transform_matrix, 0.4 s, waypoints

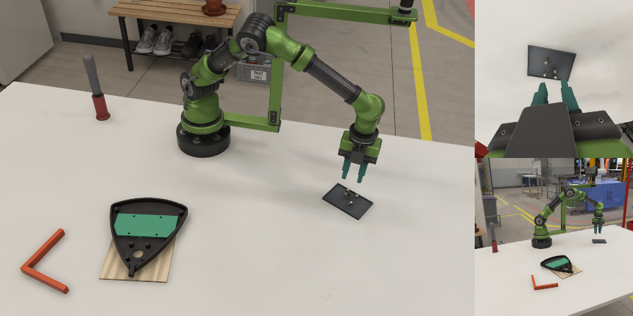R 134 458 79, 0 0 -100, -14 -99 0, 29. Camera 1006 356 878, -72 -18 -67, -24 97 0
matrix: 0.990 -0.140 -0.002 0.134 -0.140 -0.990 -0.004 0.458 -0.001 0.004 -1.000 0.079; gripper: 0.029

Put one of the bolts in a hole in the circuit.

matrix: 0.961 0.277 -0.011 0.117 0.277 -0.961 0.002 0.455 -0.010 -0.005 -1.000 0.037; gripper: 0.022
